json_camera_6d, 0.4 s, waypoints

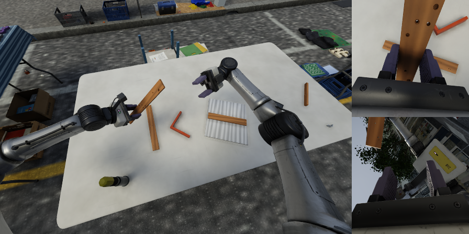R 102 -119 499, -76 60 -25, 48 78 40, 53. L -192 -24 554, 62 -16 77, 46 87 -19, 38. Base. Head 0 62. Camera 677, 0 -47 -88
{"right": {"position": [0.102, -0.119, 0.499], "rotation": [-0.434, -0.190, 0.880, 0.478, 0.780, 0.404], "gripper": 0.053}, "left": {"position": [-0.192, -0.024, 0.554], "rotation": [0.640, -0.470, -0.607, 0.459, 0.868, -0.188], "gripper": 0.038}, "base": [0.000, 0.000, 0.000], "head": [0.002, 1.081]}

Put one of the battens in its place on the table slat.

{"right": {"position": [0.086, -0.129, 0.501], "rotation": [-0.492, -0.119, 0.863, 0.429, 0.829, 0.359], "gripper": 0.053}, "left": {"position": [-0.082, -0.064, 0.530], "rotation": [0.545, -0.130, -0.828, 0.413, 0.901, 0.131], "gripper": 0.000}, "base": [0.000, 0.000, 0.000], "head": [0.002, 1.081]}
